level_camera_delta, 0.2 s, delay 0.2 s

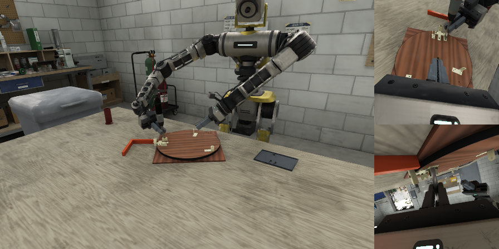R -133 411 957, 64 35 -69, 75 -10 65, 10. L 40 379 919, -78 62 4, 5 1 100, 2. Base. Camera 481, -1 37 93, 100 4 0

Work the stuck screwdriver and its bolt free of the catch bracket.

R499501497499475501495 L500500500500500500498 B500500500
